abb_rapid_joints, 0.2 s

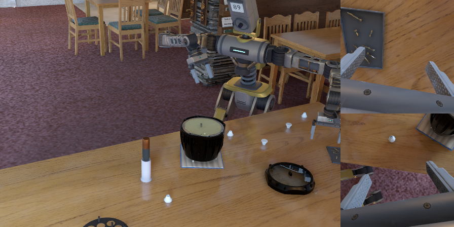R joints 97 35 -79 99 106 -75 -14, 452 -27 271, 8 50 -86, 99 -17 0, 100. L joints 77 85 -85 73 91 -83 6, 369 598 90, 0 0 -100, 31 -95 0, 110. Torso joints 347. Base. Camera 2133 901 991, -75 -50 -44, -57 82 2
T_ROB_R: MoveAbsJ [97.4,34.8,-78.7,99.0,106.2,-75.2,-14.4], vmax, fine, tool0;
T_ROB_R: g_MoveTo 99.6;
T_ROB_L: MoveAbsJ [77.4,85.3,-84.5,72.9,91.2,-82.9,5.7], vmax, fine, tool0;
T_ROB_L: g_MoveTo 110.0;
Set_torso [347.4];
Set_base [0.0,0.0,0.0];

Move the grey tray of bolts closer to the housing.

T_ROB_R: MoveAbsJ [97.4,34.8,-78.7,99.0,106.2,-75.2,-14.5], vmax, fine, tool0;
T_ROB_L: MoveAbsJ [76.2,86.1,-83.9,64.8,92.5,-82.6,0.6], vmax, fine, tool0;
